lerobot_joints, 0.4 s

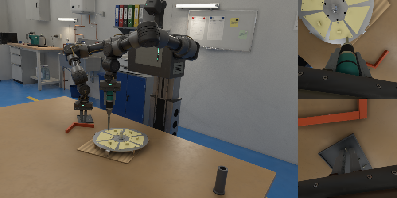R joints 76 35 -117 103 -58 -18 -66, 435 -263 775, 0 0 -100, 66 -75 0, 12. L joints 103 0 -115 99 -64 9 53, 473 16 966, 1 0 -100, 70 -71 1, 36. Torso joints 788. Base. Camera 1362 953 1353, -77 -58 -26, -61 79 7
{"right_j1.pos": 76.4, "right_j2.pos": 35.1, "right_j3.pos": -116.7, "right_j4.pos": 102.9, "right_j5.pos": -58.2, "right_j6.pos": -18.2, "right_j7.pos": -66.3, "right_grip.pos": 11, "left_j1.pos": 103.1, "left_j2.pos": -0.2, "left_j3.pos": -114.6, "left_j4.pos": 98.7, "left_j5.pos": -64.3, "left_j6.pos": 8.9, "left_j7.pos": 53.0, "left_grip.pos": 32, "t1.pos": 788.3, "forward.pos": 0.0, "left.pos": 0.0, "turn_left.pos": 0.0}

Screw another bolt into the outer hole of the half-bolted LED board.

{"right_j1.pos": 76.3, "right_j2.pos": 35.1, "right_j3.pos": -116.8, "right_j4.pos": 102.8, "right_j5.pos": -58.1, "right_j6.pos": -18.2, "right_j7.pos": -66.4, "right_grip.pos": 11, "left_j1.pos": 103.0, "left_j2.pos": -0.1, "left_j3.pos": -114.6, "left_j4.pos": 98.9, "left_j5.pos": -64.3, "left_j6.pos": 8.7, "left_j7.pos": 53.0, "left_grip.pos": 0, "t1.pos": 788.3, "forward.pos": 0.0, "left.pos": 0.0, "turn_left.pos": 0.0}
